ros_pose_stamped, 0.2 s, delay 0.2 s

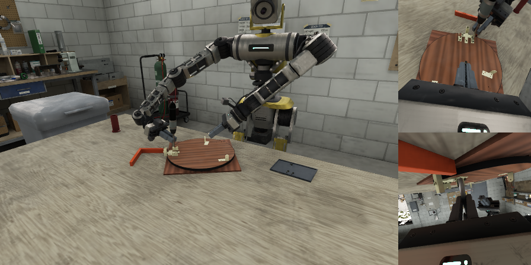R 512 -257 71, 9 94 -34, -100 7 -5, 11. L 460 -88 103, 35 -70 -62, -90 -44 -1, 2. Base. Camera 1280 329 481, -80 -47 -37, -49 87 -4
right_pose: {position: {x: 0.5118, y: -0.2568, z: 0.0711}, orientation: {x: -0.567, y: 0.589, z: 0.377, w: 0.436}}
right_gripper: {position: 0.0106}
left_pose: {position: {x: 0.4598, y: -0.0883, z: 0.1029}, orientation: {x: 0.765, y: -0.477, z: 0.370, w: 0.225}}
left_gripper: {position: 0.0016}
base: {forward: 0.0000, left: 0.0000, turn_left: 0.000}

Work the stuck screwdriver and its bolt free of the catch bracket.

right_pose: {position: {x: 0.5135, y: -0.2560, z: 0.0702}, orientation: {x: -0.566, y: 0.590, z: 0.373, w: 0.439}}
right_gripper: {position: 0.0072}
left_pose: {position: {x: 0.4599, y: -0.0882, z: 0.1028}, orientation: {x: 0.765, y: -0.477, z: 0.370, w: 0.226}}
left_gripper: {position: 0.0000}
